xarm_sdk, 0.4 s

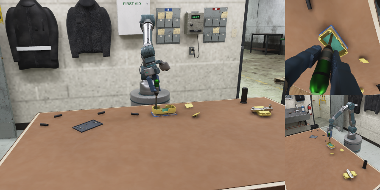R 430 207 159, 9 28 -96, -94 35 2, 29. Base. Camera 1810 648 550, -89 -35 -28, -36 93 -2
arm.set_servo_cartesian([429.6, 206.9, 159.2, 178.8, 17.1, -111.0])
arm.set_gripper_position(276)
base.move(0.0, 0.0, 0.0)

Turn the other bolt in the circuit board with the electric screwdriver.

arm.set_servo_cartesian([427.2, 208.7, 156.2, 179.8, 17.1, -110.7])
arm.set_gripper_position(1)
